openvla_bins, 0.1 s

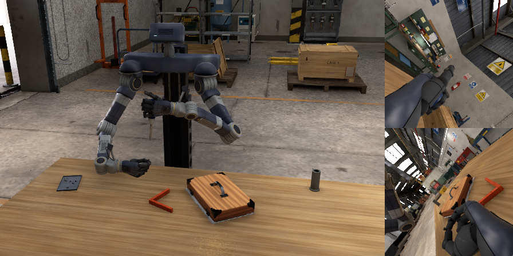R -207 167 1934, 83 -18 52, 55 31 -77, 0, tips 18 38 106, 20 51 108, 7 45 63, -10 43 56, -22 42 51. L -234 -129 1797, -92 -28 27, 34 -21 92, 0, tips 64 -96 79, 22 -43 79, 5 -40 77, -11 -39 76, -29 -48 77. Base. Camera 946, -1 -93 -35

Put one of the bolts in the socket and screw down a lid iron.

137 126 129 133 130 121 0 128 128 128 128 128 128 128 128 128 128 128 128 128 128 128 128 128 128 128 128 128 0 128 128 128 128 128 128 128 128 128 128 128 128 128 128 128 128 128 128
